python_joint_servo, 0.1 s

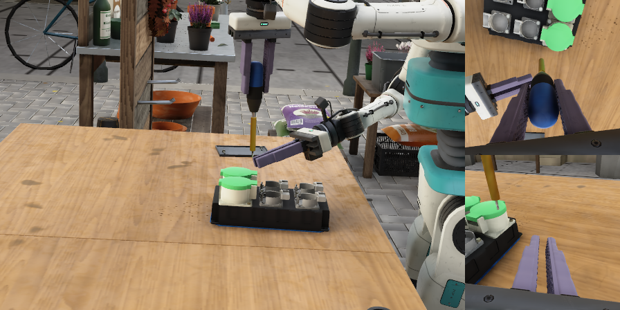R joints 8 32 -60 108 -42 -31 -98, 464 -15 835, 82 48 -31, 45 -88 -17, 11. L joints 87 29 -76 94 91 -95 1, 481 81 1035, 3 -16 -99, 90 43 -4, 36. Torso joints 409. Base. Camera 337 1789 1363, 10 -96 -27, -99 -12 6
right.servo_j([0.144, 0.564, -1.050, 1.887, -0.741, -0.546, -1.714])
right.gripper.move(0.011)
left.servo_j([1.518, 0.514, -1.318, 1.647, 1.584, -1.650, 0.009])
left.gripper.move(0.036)
torso.move(0.409)
base.move(0.000, 0.000, 0.000)

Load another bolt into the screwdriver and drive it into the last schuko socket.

right.servo_j([0.226, 0.665, -1.077, 1.973, -0.453, -0.612, -1.742])
right.gripper.move(0.016)
left.servo_j([1.510, 0.660, -1.292, 1.693, 1.654, -1.656, -0.077])
left.gripper.move(0.026)
